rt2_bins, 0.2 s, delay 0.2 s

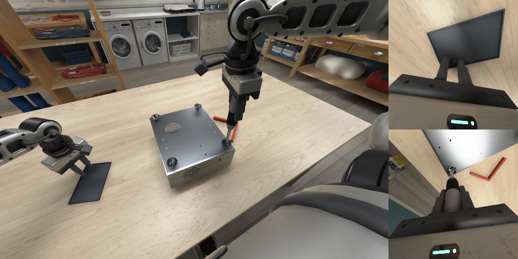R 334 -283 259, -4 -12 -99, 95 -30 0, 31. L 529 202 29, 0 -1 -100, -67 74 0, 22. Base. Head -27 45. Camera 112 -38 500, 63 -33 -71, -46 -89 0

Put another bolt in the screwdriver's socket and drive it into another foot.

0 126 128 128 128 128 128 253 128 128 128 128 128 128 205 128 128 128 128 128
